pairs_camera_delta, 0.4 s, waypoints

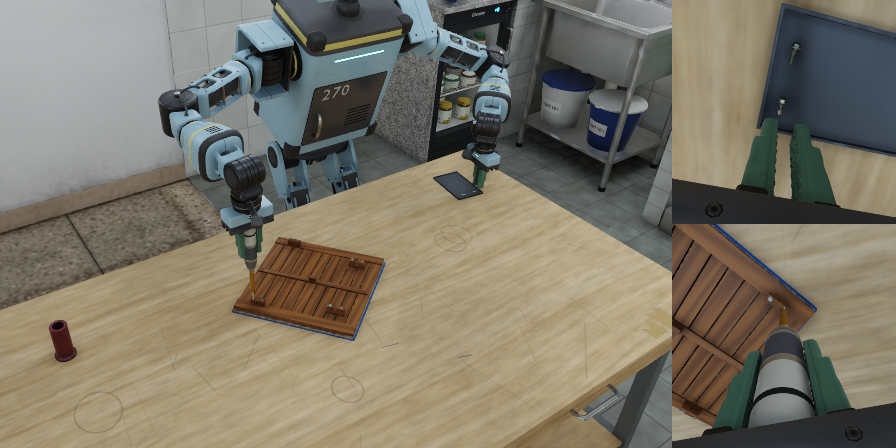R -203 60 1576, -2 82 57, -82 31 -48, 31. L 458 -132 2158, -3 82 57, -45 -52 72, 12. Base. Camera 1143, 3 -82 -57

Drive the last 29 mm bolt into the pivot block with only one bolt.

R: position x=-1 y=+7 z=+6 grip=-30 | L: position x=+0 y=+0 z=+0 | base forward=+0 left=+0 turn_left=+0.0
